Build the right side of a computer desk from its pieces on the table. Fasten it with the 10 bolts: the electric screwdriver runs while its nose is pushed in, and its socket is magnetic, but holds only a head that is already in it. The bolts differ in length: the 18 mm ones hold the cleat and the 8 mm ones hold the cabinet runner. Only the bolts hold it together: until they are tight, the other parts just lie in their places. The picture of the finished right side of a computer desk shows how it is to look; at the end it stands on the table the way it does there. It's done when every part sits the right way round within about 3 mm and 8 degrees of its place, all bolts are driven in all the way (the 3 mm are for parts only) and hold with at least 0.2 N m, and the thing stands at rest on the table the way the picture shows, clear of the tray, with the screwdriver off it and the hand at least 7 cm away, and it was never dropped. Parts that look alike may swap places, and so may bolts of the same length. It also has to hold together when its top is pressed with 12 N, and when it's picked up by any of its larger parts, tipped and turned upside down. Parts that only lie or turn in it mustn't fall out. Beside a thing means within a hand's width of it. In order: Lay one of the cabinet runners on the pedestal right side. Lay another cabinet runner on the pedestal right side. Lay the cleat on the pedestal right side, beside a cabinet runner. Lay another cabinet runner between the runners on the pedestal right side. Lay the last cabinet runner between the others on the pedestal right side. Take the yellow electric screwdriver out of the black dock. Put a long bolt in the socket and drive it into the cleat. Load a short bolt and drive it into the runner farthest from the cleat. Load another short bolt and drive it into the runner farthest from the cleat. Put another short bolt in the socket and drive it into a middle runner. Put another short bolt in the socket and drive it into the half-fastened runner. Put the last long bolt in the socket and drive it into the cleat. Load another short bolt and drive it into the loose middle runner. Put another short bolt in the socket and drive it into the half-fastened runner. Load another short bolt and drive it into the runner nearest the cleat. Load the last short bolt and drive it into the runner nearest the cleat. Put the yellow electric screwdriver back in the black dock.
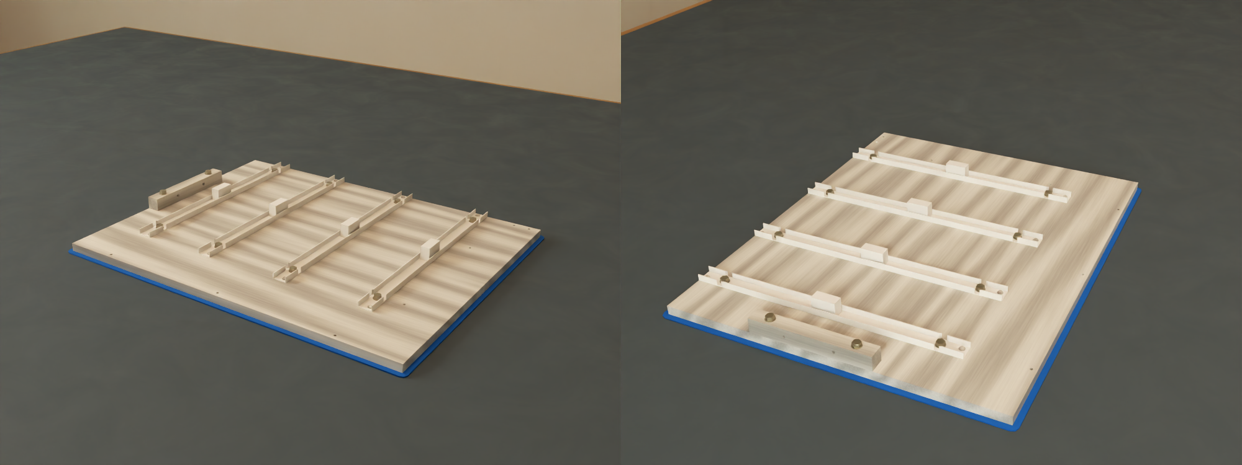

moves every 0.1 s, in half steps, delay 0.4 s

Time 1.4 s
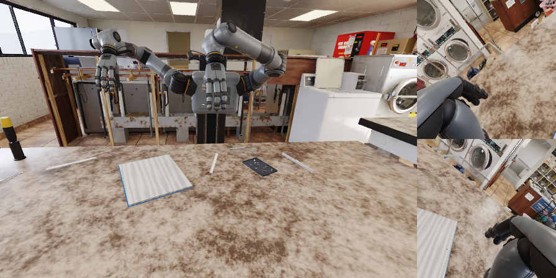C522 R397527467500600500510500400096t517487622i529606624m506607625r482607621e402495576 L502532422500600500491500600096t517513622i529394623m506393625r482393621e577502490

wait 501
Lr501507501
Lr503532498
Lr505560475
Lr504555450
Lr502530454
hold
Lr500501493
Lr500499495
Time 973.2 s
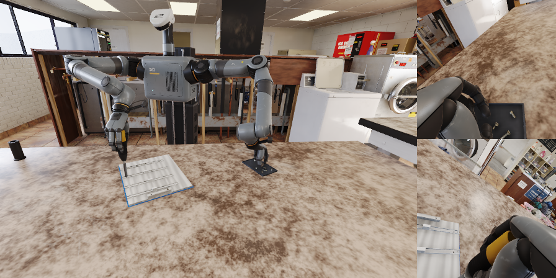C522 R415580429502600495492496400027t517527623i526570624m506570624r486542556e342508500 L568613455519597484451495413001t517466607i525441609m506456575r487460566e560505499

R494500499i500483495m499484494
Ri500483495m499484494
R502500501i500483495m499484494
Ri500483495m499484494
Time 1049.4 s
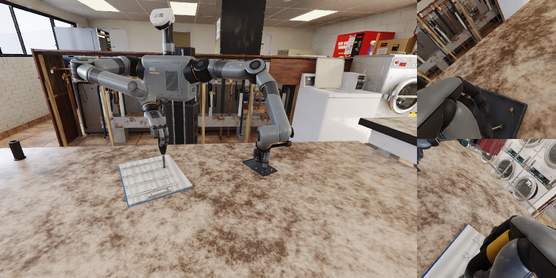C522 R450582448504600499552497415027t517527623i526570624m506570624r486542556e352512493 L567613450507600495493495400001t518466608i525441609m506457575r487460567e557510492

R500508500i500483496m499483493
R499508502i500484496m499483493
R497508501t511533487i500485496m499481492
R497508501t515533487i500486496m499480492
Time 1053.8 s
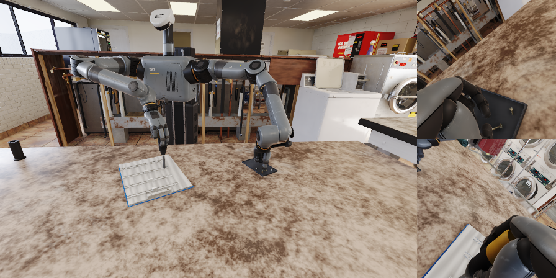C522 R450582448504600499552497415027t517527623i526570624m506570624r486542556e353509492 L567613450507600495493495400001t518466608i525441609m506457575r487460567e557510493

Ri500483495m499483493
Ri500483495m499483493
R500504500i500483496m499483494 L501504498
R500496500i500483496m499483494 L504508495
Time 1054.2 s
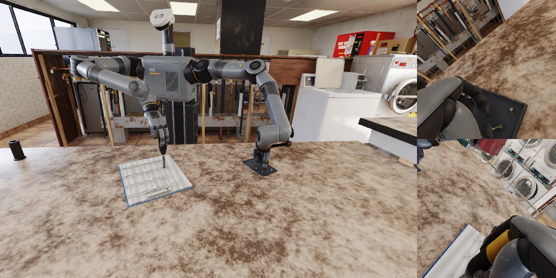C522 R450582448504600499552497415027t517527623i526570624m506570624r486542556e353509492 L567613450507600495493495400001t518466608i525441609m506457575r487460567e557510493

R500484500i500483495m499483493 L506514496500498500500
R500472500i500483495m499483493 L506516496
R502464501i500483495m499483493 L504514500
R499470502i500483495m499483493 L503508504
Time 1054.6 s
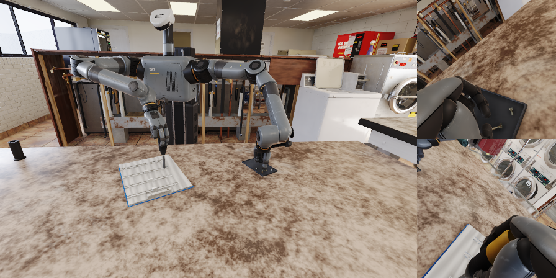C522 R450582448504600499552497415027t517527623i526571625m506570624r486542556e353508492 L567613450507600495493495400001t518466608i525441609m506457575r487460567e557511492

R500480500i500483495m499483493 L501504503
R500490500i500483495m499483493
R500496500i500483495m499483493 L500502500
Ri500483495m499483493
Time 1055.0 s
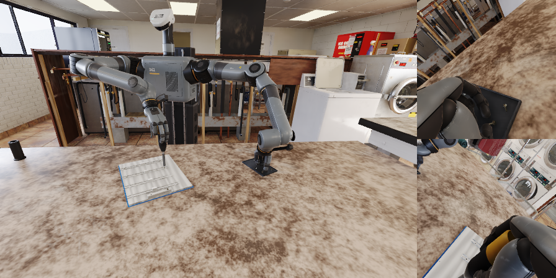C522 R450577448504600499552497415027t517527623i526570625m506570624r486542556e352506493 L569617449507600495494496400001t518466608i525441609m506457575r487460567e556513491

Ri500483495m499483493
Ri500483495m499483493
Ri500483495m499483493
Ri500483495m499483493 L500502500
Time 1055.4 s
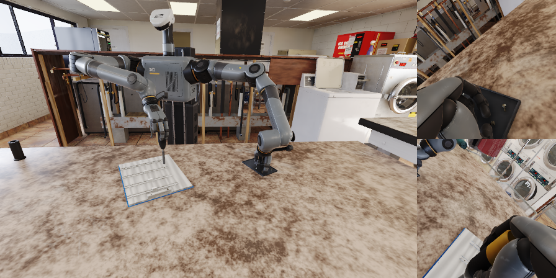C522 R450575448504600499552497415027t517527623i526570625m506570624r486542556e352505493 L569617449507600495494495400001t518466608i525441609m506457575r487460567e556513491

Ri500483495m499483493 L500504500
Ri500483495m499483493 L498504499
Ri500483495m499483493
Ri500483495m499483493 L499502502
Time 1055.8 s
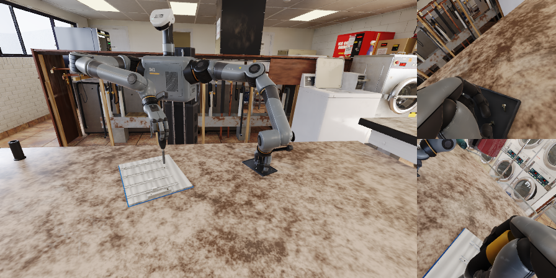C522 R450575448504600499552497415027t517527623i526570625m506570624r486542556e352505493 L569617449507600495494495400001t518466608i525441609m506457575r487460567e556513491

Ri500483495m499483493 L499504502i500499500
Ri500483495m499483493 L500500500
Ri500483495m499483493
Ri500483495m499483493 Li500499501
Ri500483495m499483493 Li500499501
Ri500483495m499483493
Ri500483495m499483493
Ri500483495m499483493
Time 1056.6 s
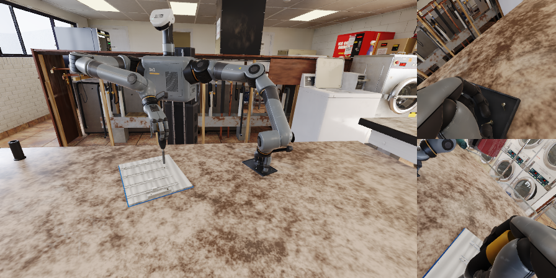C522 R450575448504600499552497415027t517527623i526570625m506570624r486542556e352505493 L569618449507600495494495400002t518466608i525441609m506456575r487460567e556514491

Ri500483495m499483493
Ri500483495m499483493
Ri500483495m499483493
Ri500483495m499483493
Ri500483495m499483493
Ri500483495m499483493
Ri500483495m499483493
Ri500483495m499483493 Li500499501
Ri500483495m499483493
Ri500483495m499483493
Ri500483495m499483493
Ri500483495m499483493
Ri500483495m499483493
Ri500483495m499483493
Ri500483495m499483493
Ri500483495m499483493
Ri500483495m499483493
Ri500483495m499483493
Ri500483495m499483493
Ri500483495m499483493
Ri500483495m499483493
Ri500483495m499483493
Ri500483495m499483493
Ri500483495m499483493
Ri500483495m499483493
Ri500483495m499483493
Ri500483495m499483493
Ri500483495m499483493
Ri500483495m499483493 Li500498501
Ri500483495m499483493
Ri500483495m499483493
Ri500483495m499483493
Ri500483495m499483493
Ri500483495m499483493 Li500499501
Ri500483495m499483493
Ri500483495m499483493
Ri500483495m499483493
Ri500483495m499483493
Ri500483495m499483493
Ri500483495m499483493
Ri500483495m499483493
Ri500483495m499483493
Ri500483495m499483493
Ri500483495m499483493
Ri500483495m499483493
Ri500483495m499483493
Ri500483495m499483493
Ri500483495m499483493
Ri500483495m499483493
Ri500483495m499483493
Ri500483495m499483493
Ri500483495m499483493
Ri500483495m499483493
Ri500483495m499483493
Ri500483495m499483493 Lt500496500i500504500
Ri500483495m499483493 Lt500495500i500505500
Ri500483495m499483493 L500504500i500505500
Ri500483495m499483493 Lt500496500i500505500
Ri500483495m499483493 Li500504500
Ri500483495m499483493 Lt500497500
Ri500483495m499483493 Lt500500499i500501499
Ri500483495m499483493 Lt500499499i500501499m500500497r500500498
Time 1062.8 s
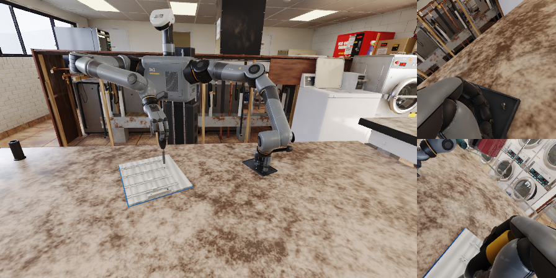C522 R450575448504600499552497415027t517527623i526570625m506570624r486542556e353505493 L569618449507600495494495400000t518462608i525446609m506457575r487460567e556514491

Ri500483495m499483493 Li500502499r500500497
Ri500483495m499483493 Lm500500497r500500497
Ri500483495m499483493 Lm500500497r500500497
Ri500483495m499483493
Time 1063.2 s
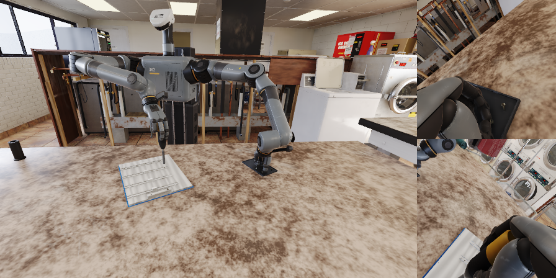C522 R450575448504600499552497415027t517527623i526570625m506570624r486542556e352505493 L569618449507600495494495400000t518461607i524448609m506456575r487460567e556514491

Ri500483495m499483493 Lm500500498r500499498
Ri500483495m499483493
Ri500483495m499483493
Ri500483495m499483493
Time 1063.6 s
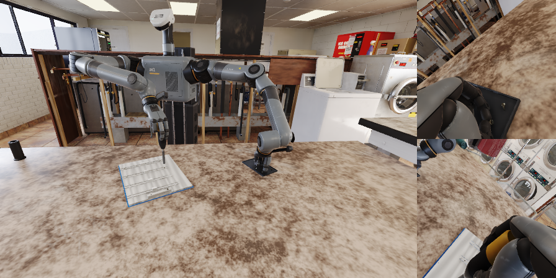C522 R450575448504600499552497415027t517527623i526570625m506570624r486542556e353505493 L569618449507600495494495400000t517461607i524448608m506456571r487460563e556514491

Ri500483495m499483493
Ri500483495m499483493
Ri500483495m499483493
Ri500483495m499483493
Ri500483495m499483493
Ri500483495m499483493
Ri500483495m499483493
Ri500483495m499483493
Ri500483495m499483493
Ri500483495m499483493
Ri500483495m499483493
Ri500483495m499483493
Ri500483495m499483493
Ri500483495m499483493
Ri500483495m499483493
Ri500483495m499483493
Ri500483495m499483493
Ri500483495m499483493
Ri500483495m499483493
Ri500483495m499483493 Li500502499
Ri500483495m499483493
Ri500483495m499483493
Ri500483495m499483493
Ri500483495m499483493
Ri500483495m499483493
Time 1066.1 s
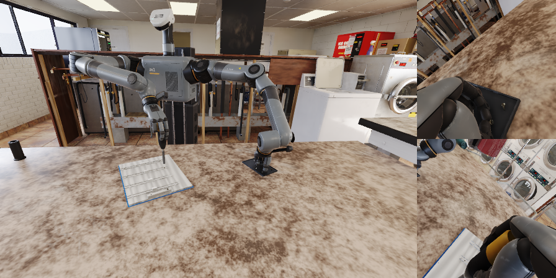C522 R450575448504600499552497415027t517527623i526570625m506570624r486542556e352505493 L569618449507600495494495400000t517461607i524448608m506456569r487459561e556514491

Ri500483495m499483493
Ri500483495m499483493
Ri500483495m499483493
Ri500483495m499483493
Ri500483495m499483493
Ri500483495m499483493
Ri500483495m499483493
Ri500483495m499483493
Ri500483495m499483493
Ri500483495m499483493
Ri500483495m499483493
Ri500483495m499483493
Ri500483495m499483493
Ri500483495m499483493
Ri500483495m499483493
Ri500483495m499483493
Ri500483495m499483493
Ri500483495m499483493
Ri500483495m499483493
R500496500i500483495m499483493 L500492500
R502494501i500483495m499483493 L500478500
R504492502i500483495m499483493 L495460502492496498500
R504492502500502500500i500483495m499483493 L488446506482488496500
R504490502i500483495m499483493 L478450509471478495500
R505486503498502499500i500483495m499483493 L466468510461468494500
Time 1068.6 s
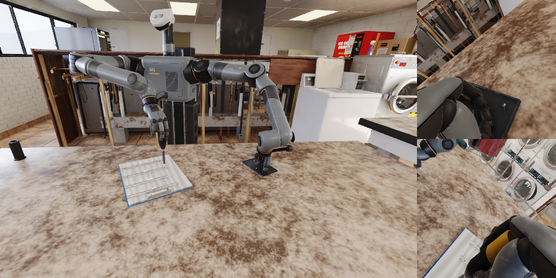C522 R450575448504600499552497415027t517527623i526570625m506570624r486542556e353505493 L569616449507600495494495400000t517461607i524449608m506456569r487459561e557512492

R508484502i500483495m499483493 L458484509454462493500
R510484498500502500500i500483495m499483493 L454490507455460496500
R510484498500504500500i500483495m499483493 L453492506455458501500
R511482501i500483495m499483493 L450494507457456501500
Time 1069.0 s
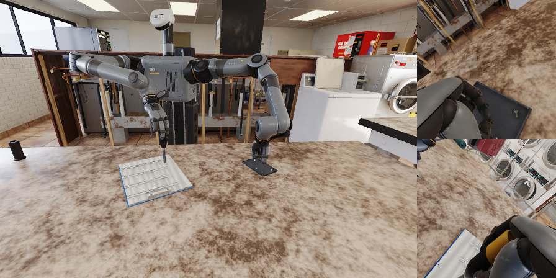C522 R451573448504600499551497414027t517527623i526570625m506570624r486542556e353504492 L564606450514596475509474404000t517461607i524449608m506456569r487459561e561500502

R513480504500504500500i500483495m499483493 L450496507462452506500
R514476503500504500500i500483495m499483493 L449496504464452509500t501499500
R515476501498504499500i500483495m499483493 L448496506470450512500
R515476501498504499500i500483495m499483493 L444492506472448516500
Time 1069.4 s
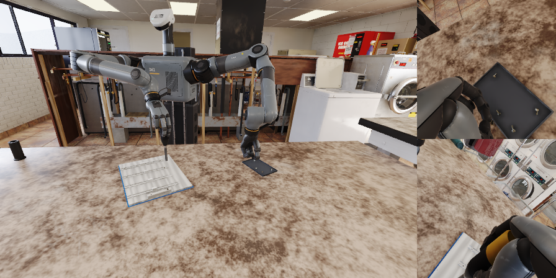C522 R454570448504600498549497413027t517527623i526570625m506570624r486542556e355503492 L554604450529583452536444425000t517461607i524449608m506456569r487459561e561491512

R514476503500504500500i500483495m499483493 L438490503479446521500
R515474501499504502500i500483495m499483493 L435490502485446526500
R515474501499504502500i500483495m499483493 L435490502493448528500
R515474501500504500500i500483495m499483493 L433488501500448531500
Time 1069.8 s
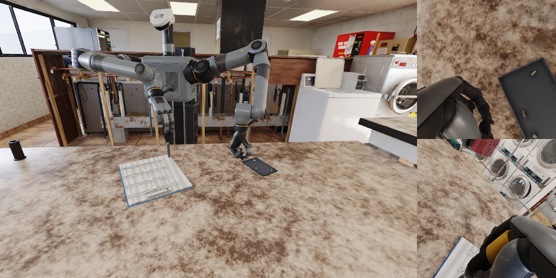C522 R457566448504600498547496412027t517527623i526570625m506570624r486542556e357501491 L544603451541574446560434456000t518461607i524449609m506456569r487459561e561488515

R515472501498504499500i500483495m499483493 L434486499508450535500
R514474503498504499500i500483495m499483493 L436488494514454536500
R516474503500504500500i500483495m499483493 L441488494523456536500
R516474503500504500500i500483495m499483493 L442488496529460536500
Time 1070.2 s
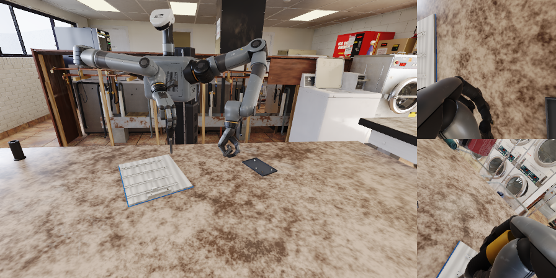C522 R461560448504600498543496410027t517527623i526570625m506570624r486542556e362498489 L528601451546579460585448495000t518461607i524449609m506456569r487459561e561487515

R514474503498504499500i500483495m499483493 L446490496534464536500
R513476502498506499500i500483495m499483493 L450492493537466534500
R513476502i500483495m499483493 L451492496540468533500
R515476501500504500500i500483495m499483493 L452494499542470532500
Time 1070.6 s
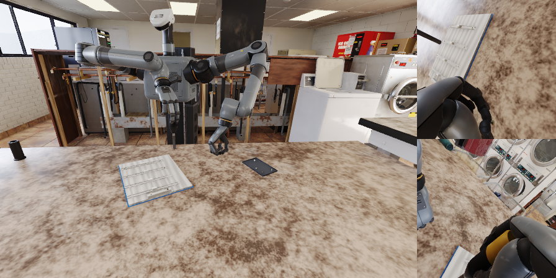C522 R464555449504600497541496409027t517527623i526570625m506570624r486542556e364496489 L516599451535592484593468518000t518461607i524449609m506456569r487459561e561489513

R515478501500504500500i500483495m499483493 L453496500543472530500
R517478502500504500500i500483495m499483493 L456498499546472529500
R517482502500504500500i500483495m499483493 L461498499547472527500e490534462
R518488504499504502500i500483495m499483493 L462498497548474525500
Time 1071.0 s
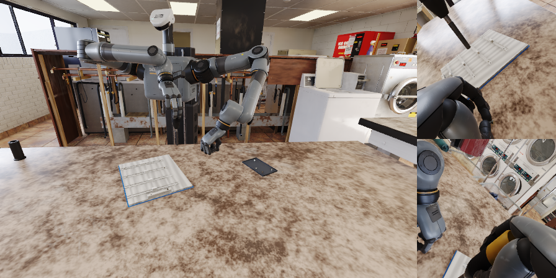C522 R467550449504600496537495407027t517527623i526570625m506570624r486542556e368492488 L502597451506597523592485537000t518461607i524449609m506456569r487459561e561496506

R513496506497504501500i500483495m499483493 L462498497548474525500
R508506506i500483495m499483493 L463500498549474524500
R504512506i500483495m499483493 L465500499549474522500
R501514507i500483495m499483493 L464502500550474520500
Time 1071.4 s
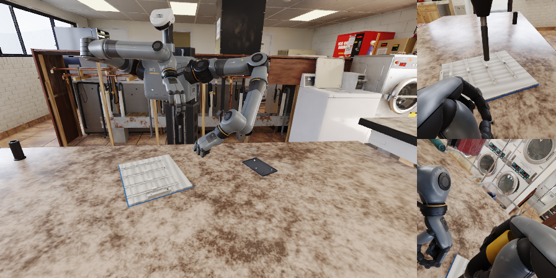C522 R471547449503600496534495406027t517527623i526570625m506570624r486542556e373490487 L492595451479581554585488551000t518461607i524449609m506456569r487459561e559504497

R499512506i500483495m499483493 L464504500551472518500
R500508504i500483495m499483493 L463504502552472516500
R502506505i500483495m499483493 L464502505551474514500
R502506505i500483495m499483493 L468502507549474513500
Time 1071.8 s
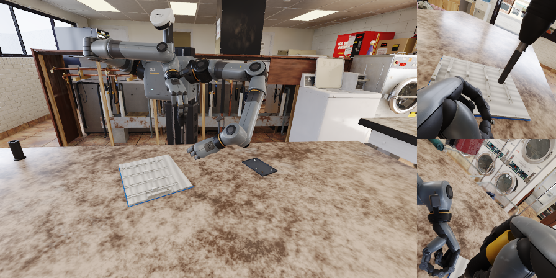C522 R472549450503600495533495406027t517527623i526570625m506570624r486542556e374490487 L485595451457555571578482561000t518461607i524449608m506456569r487459561e557511493

R501504503i500483495m499483493 L476502504540478508500
R499502502i500483495m499483493 L483500503529484505500
Ri500483495m499483493 L491498500514490503500
Ri500483495m499483493
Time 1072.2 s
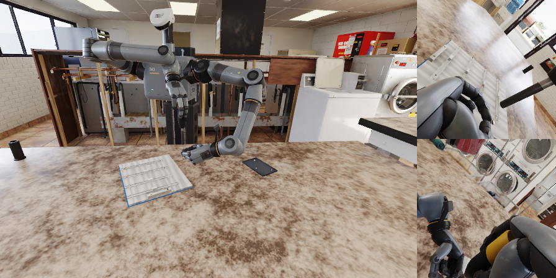C522 R473552451503600495533494406027t517527623i526570625m506570624r486542556e374491487 L475594452435514574566464565000t518461607i524449608m506456569r487459561e554521489

Ri500483495m499483493 L499498502500498500500
Ri500483495m499483493
Ri500483495m499483493 L500500500500500500500
Ri500483495m499483493
